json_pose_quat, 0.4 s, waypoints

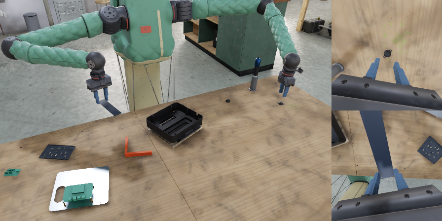R 526 -422 210, 0 -2 -100, 29 -96 2, 38. L 700 614 80, 0 0 -100, 95 -32 0, 40. Camera 1693 -548 913, -76 31 -57, 39 92 -2
{"right": {"position": [0.526, -0.422, 0.210], "rotation": [0.011, 0.989, 0.148, 0.000], "gripper": 0.038}, "left": {"position": [0.700, 0.614, 0.080], "rotation": [0.002, -0.812, -0.583, 0.000], "gripper": 0.040}}

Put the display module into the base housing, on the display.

{"right": {"position": [0.570, -0.343, 0.220], "rotation": [0.019, 0.936, 0.352, 0.000], "gripper": 0.029}, "left": {"rotation": [0.002, -0.813, -0.582, 0.000]}}
